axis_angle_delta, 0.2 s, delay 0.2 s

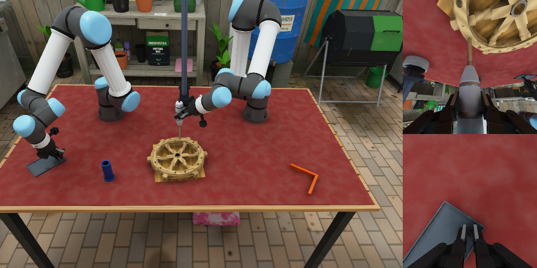R 439 -588 34, -33 6 -94, 18 98 0, 10. L 321 -11 202, -44 -62 -65, 81 -59 2, 37. Camera 1388 25 1001, -76 5 -65, 3 100 4

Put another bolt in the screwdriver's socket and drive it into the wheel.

right position: 0.0 0.0 -0.3; rotation: -0.49 -0.74 0.45 0.1
left position: 0.0 0.0 -0.2; gripper: 2.7
